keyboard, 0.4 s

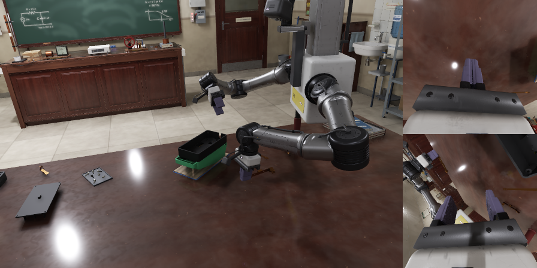R 62 502 1419, 29 64 -72, -4 76 65, 61. L 129 617 973, -8 100 0, -41 -3 91, 0. Base. Camera 779, -2 41 91, 100 6 0

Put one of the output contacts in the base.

R> d11 f14 w4 k10 q2 l3 x4 L> a16 r16 w91 i2
